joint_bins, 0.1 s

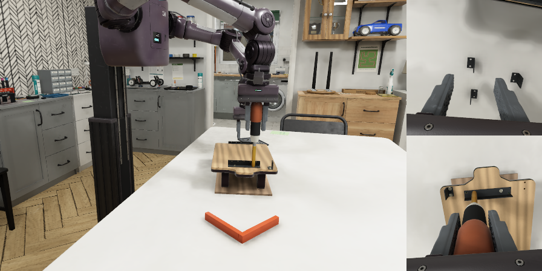R joints 102 38 -121 82 -68 12 32, 550 -262 211, 0 -1 -100, -98 -20 1, 34. L joints 78 22 -107 82 -67 -8 -104, 477 86 92, 0 0 -100, -96 -26 0, 50. Torso joints 814. Base. Camera 633 -1108 395, -27 93 -25, 96 28 1

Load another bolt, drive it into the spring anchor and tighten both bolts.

128 128 128 128 128 128 128 1 128 128 128 128 128 128 128 116 128 128 128 128
